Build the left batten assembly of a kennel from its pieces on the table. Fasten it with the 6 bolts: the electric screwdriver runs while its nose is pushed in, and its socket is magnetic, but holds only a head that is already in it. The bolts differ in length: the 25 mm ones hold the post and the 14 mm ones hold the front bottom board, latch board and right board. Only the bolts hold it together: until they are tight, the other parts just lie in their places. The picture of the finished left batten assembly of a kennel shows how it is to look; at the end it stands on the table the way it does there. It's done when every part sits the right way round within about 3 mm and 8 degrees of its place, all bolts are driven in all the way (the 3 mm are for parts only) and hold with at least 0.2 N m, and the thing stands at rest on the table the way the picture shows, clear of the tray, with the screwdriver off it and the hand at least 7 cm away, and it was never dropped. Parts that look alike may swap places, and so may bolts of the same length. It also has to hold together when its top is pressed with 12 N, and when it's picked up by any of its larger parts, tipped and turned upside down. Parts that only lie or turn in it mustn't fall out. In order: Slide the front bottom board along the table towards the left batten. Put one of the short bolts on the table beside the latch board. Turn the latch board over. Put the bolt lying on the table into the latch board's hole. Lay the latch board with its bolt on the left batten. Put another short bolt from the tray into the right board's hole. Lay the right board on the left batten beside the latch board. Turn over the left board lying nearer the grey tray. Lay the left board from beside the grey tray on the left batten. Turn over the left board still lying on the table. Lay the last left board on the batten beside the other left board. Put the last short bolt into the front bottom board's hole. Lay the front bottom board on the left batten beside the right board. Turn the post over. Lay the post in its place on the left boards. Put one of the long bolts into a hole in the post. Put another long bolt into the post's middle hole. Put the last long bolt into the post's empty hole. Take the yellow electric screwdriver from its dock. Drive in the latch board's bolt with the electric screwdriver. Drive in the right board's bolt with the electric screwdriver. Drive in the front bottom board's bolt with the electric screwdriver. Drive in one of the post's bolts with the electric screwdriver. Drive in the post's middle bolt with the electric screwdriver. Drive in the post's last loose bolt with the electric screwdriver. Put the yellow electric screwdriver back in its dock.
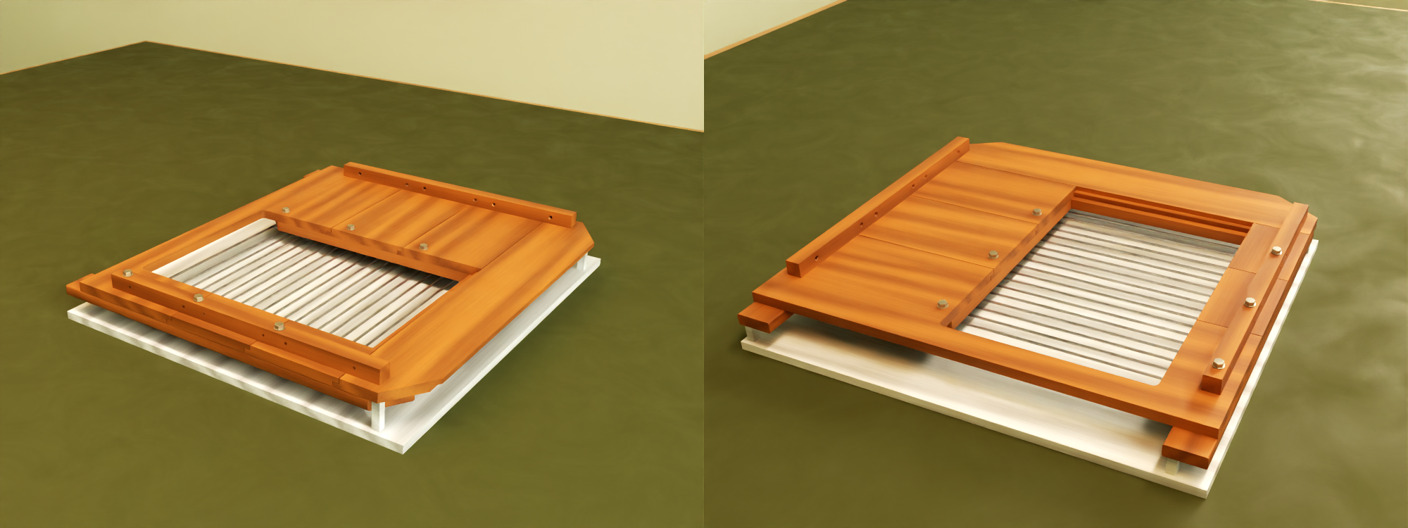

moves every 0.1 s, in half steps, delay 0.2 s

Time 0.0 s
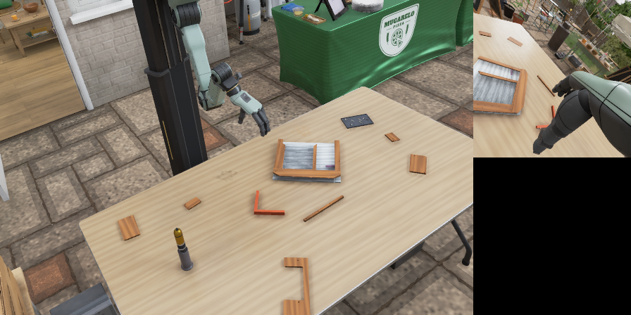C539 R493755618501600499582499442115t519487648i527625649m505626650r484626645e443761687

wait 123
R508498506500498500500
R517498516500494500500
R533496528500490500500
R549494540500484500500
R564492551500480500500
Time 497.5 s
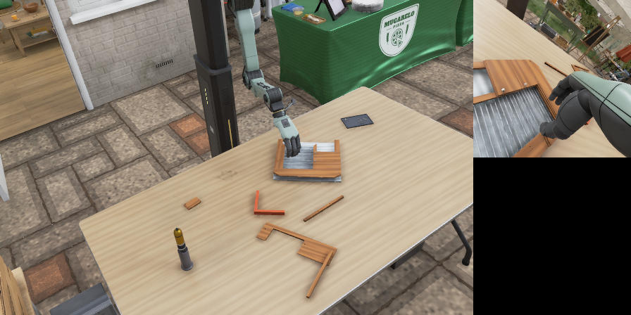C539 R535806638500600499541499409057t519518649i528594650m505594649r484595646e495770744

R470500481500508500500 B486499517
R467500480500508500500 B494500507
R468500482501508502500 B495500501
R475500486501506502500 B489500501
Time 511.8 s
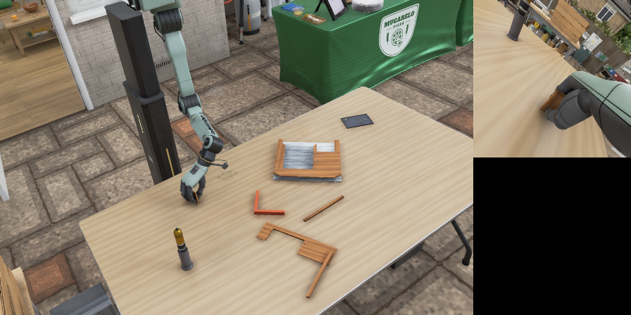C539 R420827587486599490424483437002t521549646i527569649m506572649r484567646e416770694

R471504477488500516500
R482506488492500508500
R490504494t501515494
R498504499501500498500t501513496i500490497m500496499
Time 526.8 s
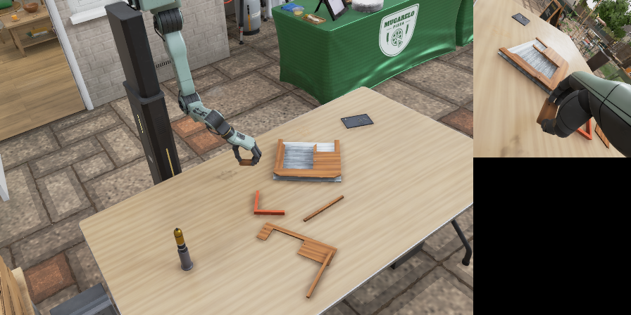C539 R483806626499600499600501496046t519525648i527589650m505593650r484587645e415771699

R552502531502444499500
R550506532502444499500
R550508532502446499500
R550508530500446500500
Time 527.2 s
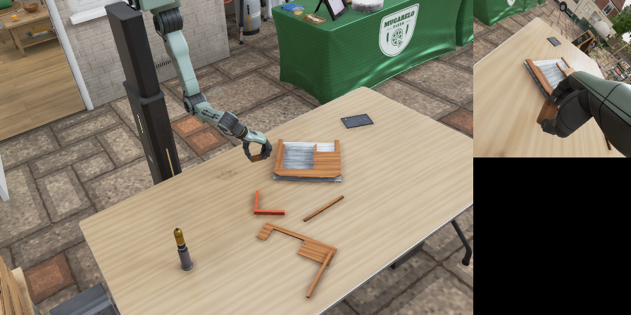C539 R494807634499600499592502539046t519525648i527589650m505593650r484587645e423767691

R550506532500444500500
R550506532502444501500
R550508532501446502500
R548510530500448500500
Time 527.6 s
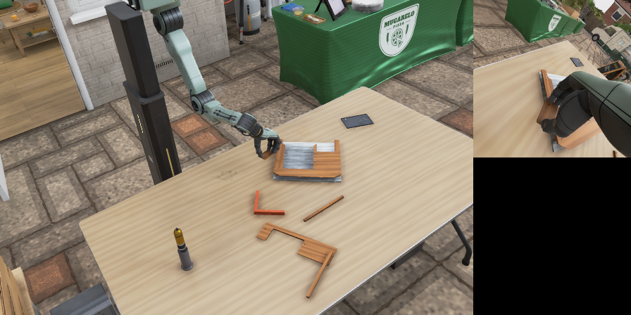C539 R504809640499600498571502570046t519525648i527589650m505593650r484587645e434762684

R548512530500448500500
R543514527500454500500
R535516521500464500500
R523520514499476498500
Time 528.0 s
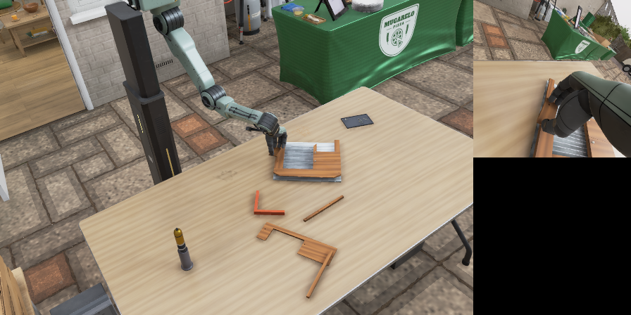C539 R516812648499600498532503595046t519525648i527589650m505593650r484587645e448754678

R512520507499486498500
R505516503500494500500
R502510501
R501506502
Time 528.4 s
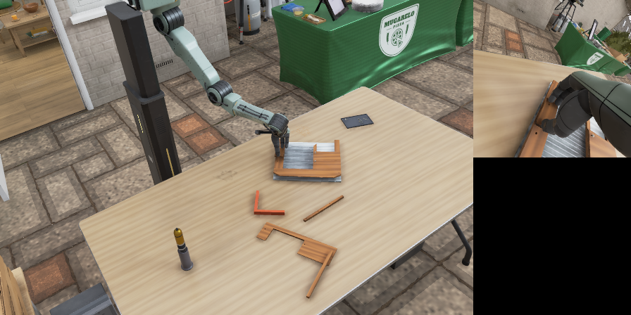C539 R520816650500600497516503599046t519525648i527589650m505593650r484587645e456748677

hold
R500500500
hold
hold
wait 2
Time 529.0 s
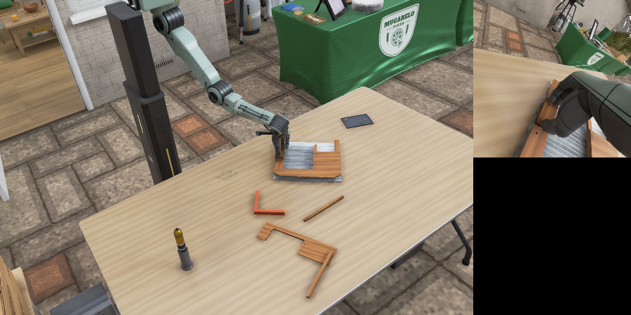C539 R520818651499600497516503599046t519525648i527589650m505593650r484587645e457747677

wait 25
R500502500
R500504500
R502506499500498500500
R502508499
R500508500
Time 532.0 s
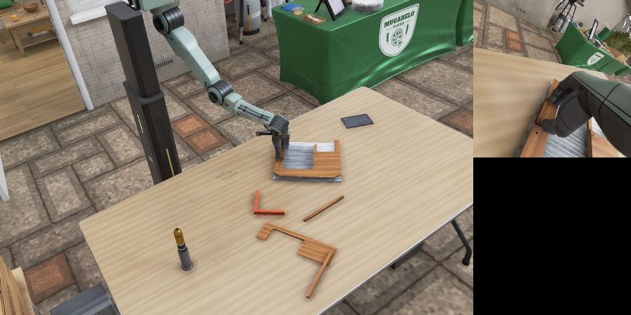C539 R520818651500600497516503599046t519525648i527589650m505593650r484587645e457747676

R498508501
R500506500
R500504500
R500504500
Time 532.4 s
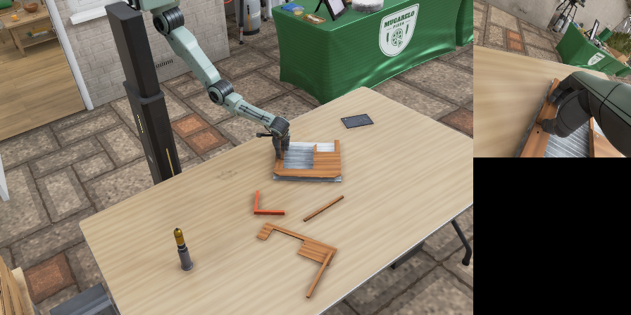C539 R521820651499600497515503599046t519526648i527589650m505593650r484587645e458746676

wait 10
Rt501514497i500494499m500494499r500501500
Rt501504499i500499499m500498499r500504500
Rt500495500i500504500m500501500r500506500
Rt500492500i500505500r500506500
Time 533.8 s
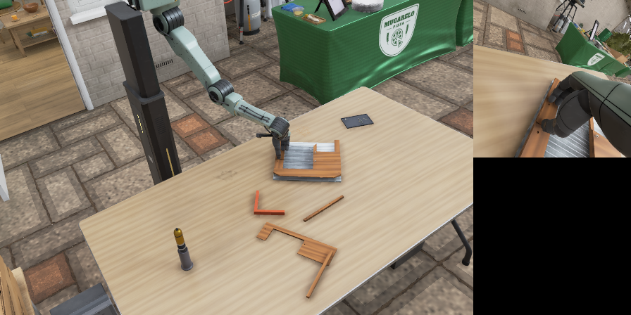C539 R521820651500600498515502599046t519526648i527589650m505593650r484588645e458746676

Rt500492500
hold
Rt500499500
Rm500501500
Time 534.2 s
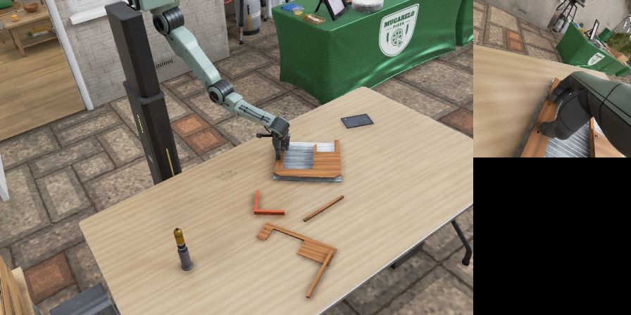C539 R521820651500600498515503599056t519518648i527594650m505594650r484594645e458746676

hold
R499500498
R499500496
R498500494
R498500494i500499500
R500500494
R501496496m500498500
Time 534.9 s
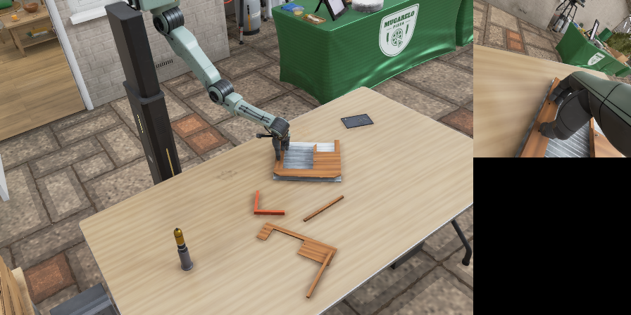C539 R521820650500600498515502599058t520518648i527595650m505596650r484595645e458746675

R499490498
R504476501500500500500m500496499
R511462501m500495499
R529454498502500499500m500498499
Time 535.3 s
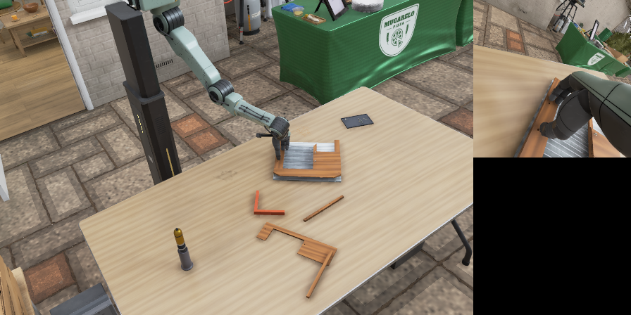C539 R521819649500600498515502599058t519518648i527594650m505596650r484595645e458745675

R547452497506500498500m500501500
R549460497
R538474496504500501500
R520486498
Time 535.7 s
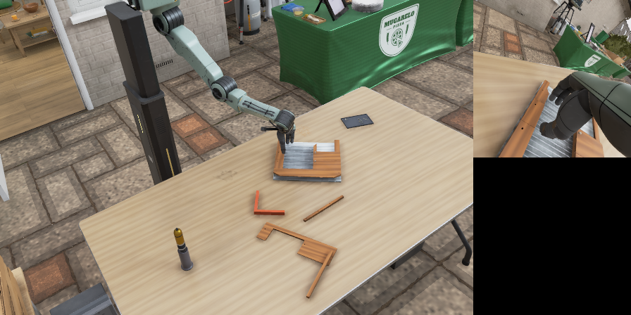C539 R528809649500600500515500599057t519518648i527594650m505594649r484595645e462741673

R506492500
hold
hold
hold
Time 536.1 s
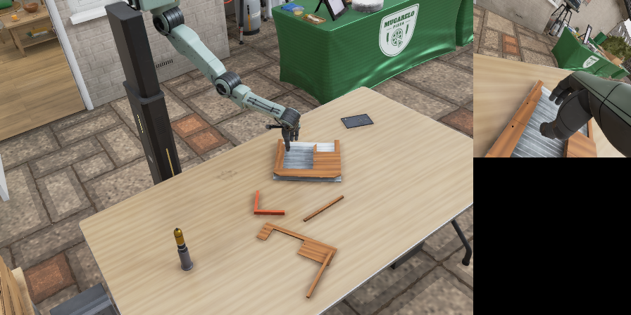C539 R532806649500600501515499599057t519518648i527594650m505594649r484595645e467734670

hold
hold
hold
hold
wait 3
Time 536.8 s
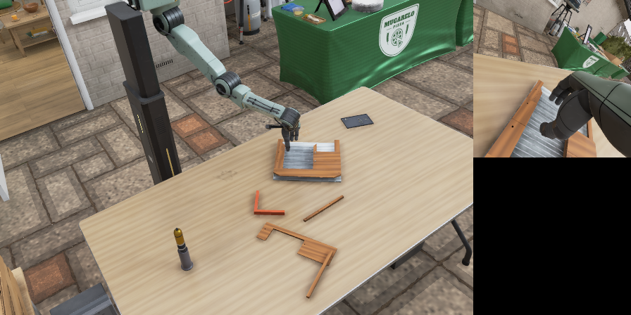C539 R532806649500600501515499599057t519518648i527594650m505594649r484595645e467734670

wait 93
Rt500497501i499505501m500494498r500499500
Rt500488502i497515502m500480487r500485495
Rt500479501i495521501m501464466r501464475
Rt500477499i494524498m502468450r502457447
Rt500481497m502484460r502473445
Rt500490498m501495478r502491468
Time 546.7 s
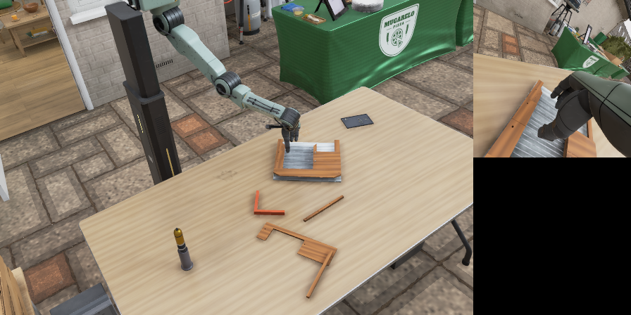C539 R532806649500600501515499599065t519505650i524609652m506570633r485575636e467734670

Ri499503499m501498491
Rr500501495
hold
hold
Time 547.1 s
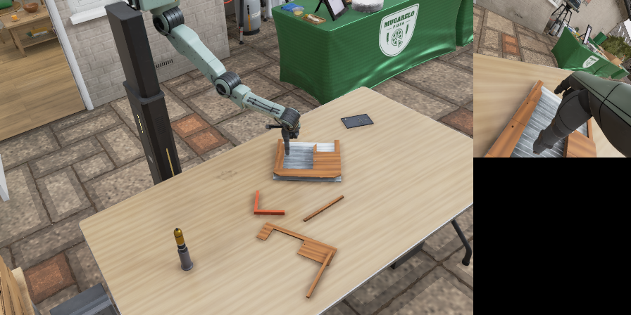C539 R532806649500600501515499599082t519487648i520624648m508553591r487547584e467734670

hold
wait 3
R499498504500502500500t500507501i500491502
R496492516500504500500t500511501i500487502
R493488529500508500500t500512501i500486501
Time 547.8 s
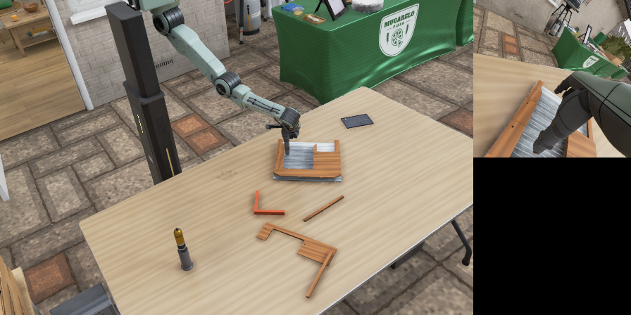C539 R532806649500600501515499599082t519487647i520625648m508552589r487549580e467734670

R490482540501512502500t500511500i500489500
R487478549501514502500t500511500i500490500
R486476556501518502500t500510499i500490495
R484474563501520502500t500510494i500490489
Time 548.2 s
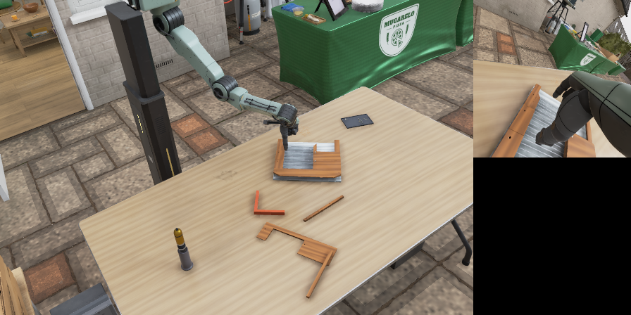C539 R531803654500600501521499598060t519501649i520609650m508552589r487549580e462742676

R483470567501520504500t501510487i501491485
R479470574503522503500t502510484i502491486
R479468581503524503500t501506487i502491491
R479468587503526503500t501506492i502491496
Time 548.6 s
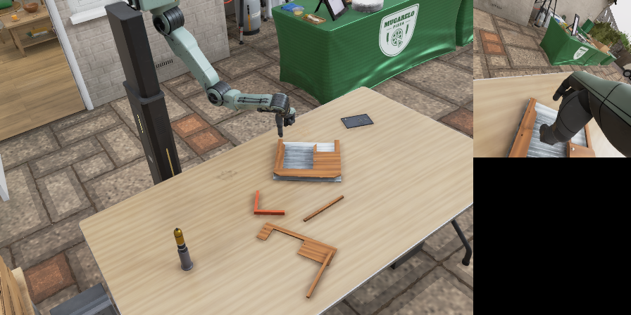C539 R528798666499600501533500594041t520514645i520595642m508552589r487549580e454754686

R478470593503528503500t501508497i501490500
R475474596504530505500t501510499i501490501
R475476596504530505500i500495500
R475482598503530503500t500505500i501496500
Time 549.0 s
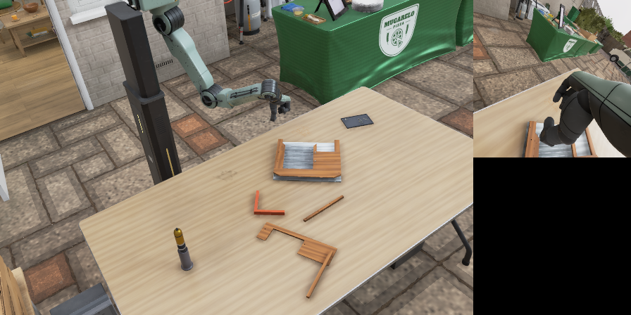C539 R522790687497600502553500585023t522525629i523582630m508552589r487549580e443763698

R475486598503530503500t500506500
R475488598505530503500t500497499i500498499
R475488596505530503500t500502498i501493497m500500498r500500498
R475488596505530503500t501508496i502489495m500500496r500500496
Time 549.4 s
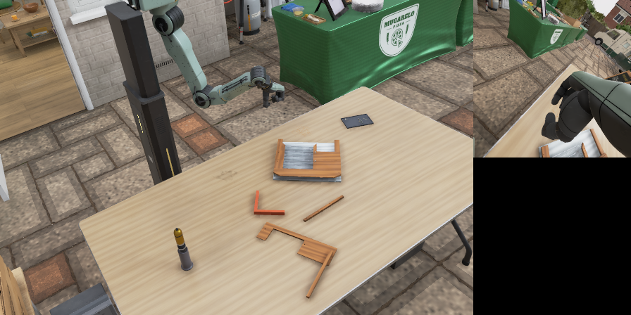C539 R517785708495600504571501570010t522534629i524575631m508552589r487549580e432770710

R475488598504530501500t502515494i503486493
R475490598504530501500t501511496i501492496m500500496r500500496
R475492596504530501500t499497504i498510505m500500503r500500503
R476496594504528501500t498494504m500500503
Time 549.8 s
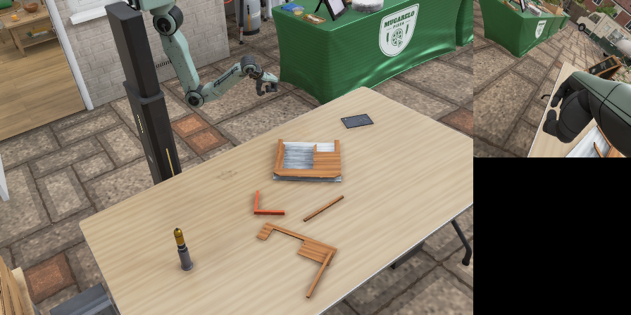C539 R511782730494600508586501552000t523542625i526564626m508552586r487549576e420773719

R477502589504526501500t499494504r500500504
R476506586504526501500m500501502
R477508583504526501500
R479508583504526501500
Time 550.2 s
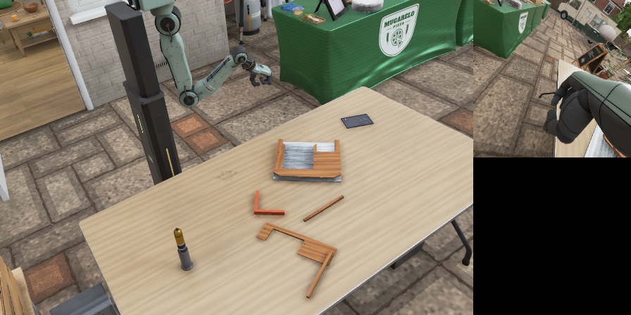C539 R506782751495599511595501531003t522540628i524573630m508552588r487549579e410774723

R477512583504524501500
R477514583504524501500
R480514578504524501500
R482514571504522501500
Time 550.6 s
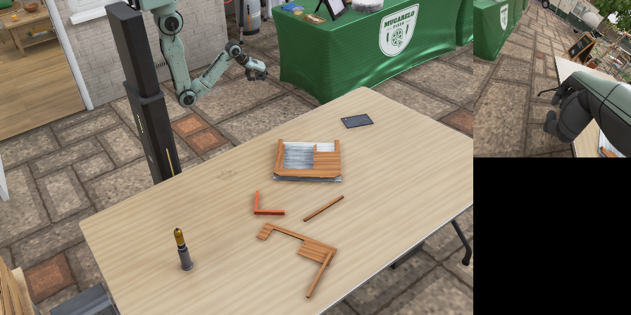C539 R500784770497599514599501512005t522539629i524574631m508553589r487549579e407774723

R486512554504516501500
R491506534502510501500
R496502516
hold
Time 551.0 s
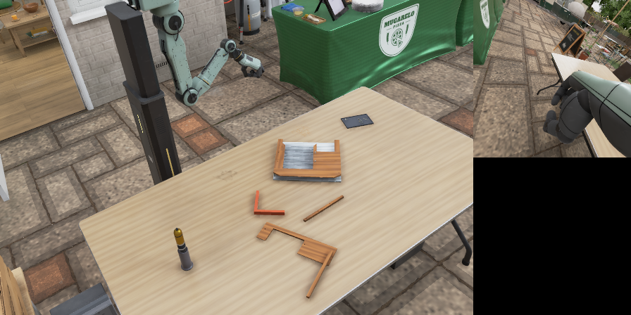C539 R497786784499599516600501497005t522539629i524574631m508553589r487549579e408774725

R500500500
hold
hold
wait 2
B500500499
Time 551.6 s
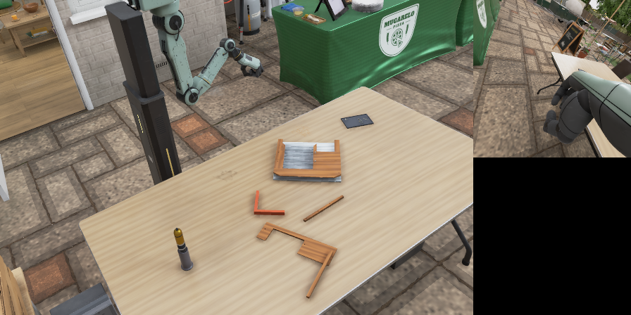C539 R496787787499599517600502494005t522539629i524574631m508553589r487549579e409774726

R501500496500502500500 B502500495
R506500490 B504500489
R511500487500504500500 B506500483
R514500484500504500500 B508500478
R512500482500504500500 B511500473
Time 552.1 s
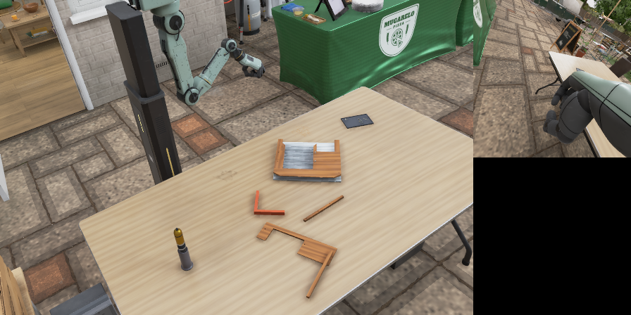C539 R499787784500599517599502490005t522539629i524574631m508553589r487549579e410774726

R511500480500506500500 B512500467
R511500480500506500500 B514500462
R509500481500504500500 B516499458
R508500483500504500500 B518499453
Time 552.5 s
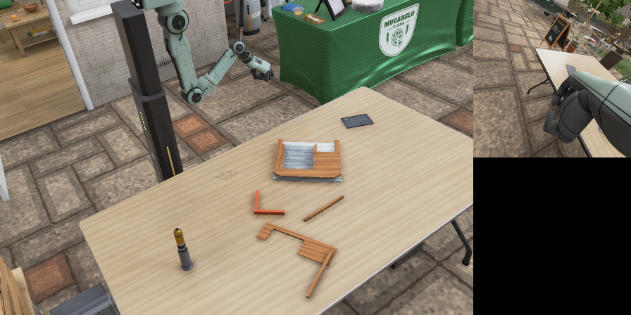C539 R512787772502598517597502477005t522539629i524574631m508553589r487549579e415774726

R506502484500504500500 B519499450
R506500486500504500500 B520499447
R504500486 B521499443
R502500485500504500500 B523499440
